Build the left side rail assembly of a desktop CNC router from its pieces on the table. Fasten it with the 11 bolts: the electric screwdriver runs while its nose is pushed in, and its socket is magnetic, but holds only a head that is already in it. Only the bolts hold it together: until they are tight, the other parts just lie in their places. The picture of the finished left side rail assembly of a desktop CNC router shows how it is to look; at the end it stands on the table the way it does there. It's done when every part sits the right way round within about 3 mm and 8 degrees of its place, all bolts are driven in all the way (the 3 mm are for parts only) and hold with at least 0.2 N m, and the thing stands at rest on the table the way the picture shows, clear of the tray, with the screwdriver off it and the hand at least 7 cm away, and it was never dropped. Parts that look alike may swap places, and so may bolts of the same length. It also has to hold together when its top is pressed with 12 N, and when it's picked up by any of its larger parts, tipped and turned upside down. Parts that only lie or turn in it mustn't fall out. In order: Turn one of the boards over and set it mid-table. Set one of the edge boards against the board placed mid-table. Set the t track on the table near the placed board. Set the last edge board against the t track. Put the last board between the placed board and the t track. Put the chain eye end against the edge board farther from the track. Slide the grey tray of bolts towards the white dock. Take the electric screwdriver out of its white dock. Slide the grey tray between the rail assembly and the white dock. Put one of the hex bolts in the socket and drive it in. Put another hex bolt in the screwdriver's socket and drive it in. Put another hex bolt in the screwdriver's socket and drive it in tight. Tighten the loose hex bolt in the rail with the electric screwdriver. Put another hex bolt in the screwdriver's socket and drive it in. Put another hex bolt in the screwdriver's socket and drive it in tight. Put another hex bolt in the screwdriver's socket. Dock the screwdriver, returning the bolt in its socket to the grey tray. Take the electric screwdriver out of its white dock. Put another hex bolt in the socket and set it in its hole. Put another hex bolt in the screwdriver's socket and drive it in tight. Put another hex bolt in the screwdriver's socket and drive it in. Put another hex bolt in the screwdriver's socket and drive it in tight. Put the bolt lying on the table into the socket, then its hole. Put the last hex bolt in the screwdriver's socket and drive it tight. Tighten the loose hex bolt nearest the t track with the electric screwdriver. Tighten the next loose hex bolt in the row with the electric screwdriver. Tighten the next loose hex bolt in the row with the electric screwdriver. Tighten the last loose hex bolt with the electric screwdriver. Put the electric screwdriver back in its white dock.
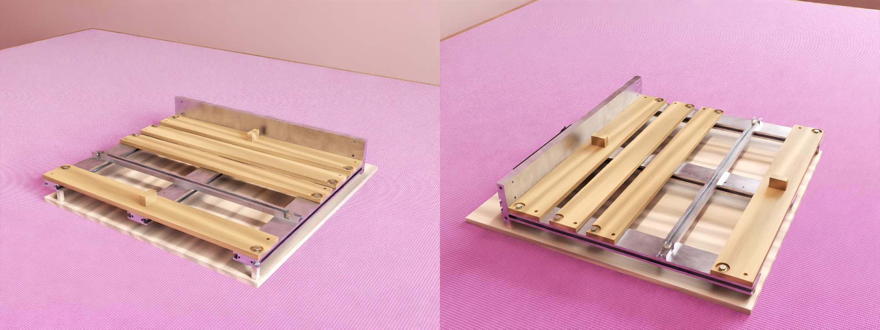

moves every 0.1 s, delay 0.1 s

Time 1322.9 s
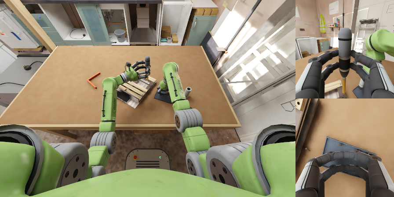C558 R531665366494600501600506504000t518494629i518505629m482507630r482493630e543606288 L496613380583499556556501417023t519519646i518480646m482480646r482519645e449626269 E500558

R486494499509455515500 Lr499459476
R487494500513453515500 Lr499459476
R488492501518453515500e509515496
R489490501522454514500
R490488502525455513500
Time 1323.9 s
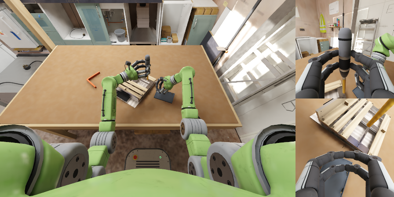C558 R518653369440578518490471595000t518494629i518505629m482507630r482493630e551617281 L496611380583499555555501417023t519519646i518480646m482480646r482519645e449625269 E500558

R499486504542472504500
R500491502530482503500
R500496500
hold
R500499499500500500500
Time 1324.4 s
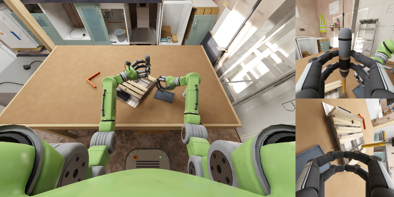C558 R517647372426559530463425555000t518494629i518505629m482507630r482493630e553623277 L496611380583499556556501417023t519519646i518480646m482480646r482519645e449625269 E500558

hold
hold
hold
R500498499504499500500 L501498498
R502493500520492500500 L505495498
R505488501538485499500 L512491496
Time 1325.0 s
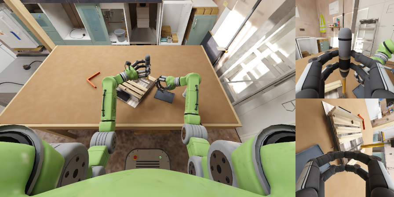C558 R517646372425557532461422549000t518494629i518505629m482507630r482493630e553623277 L497611380583499556556501417023t519519646i518480646m482480646r482519645e449625269 E500558

R508487502547484497500 L524483493500501500500
R511486502550487496500 L535478490500502500500
R514486502551490494500 L542473489
R516487501551494492500 L545471488500502500500
R518488500551498490500 L545469489
